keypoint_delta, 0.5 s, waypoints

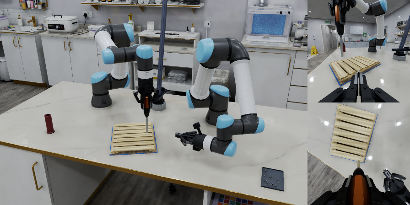R -47 635 1388, 1 100 -1, 95 0 31, 31. L 124 805 1366, -82 6 57, 57 0 82, 2. Camera 905, -1 41 91, 100 2 0

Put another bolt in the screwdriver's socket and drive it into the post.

R609471489511500503493499497 L500500500497500496502500504
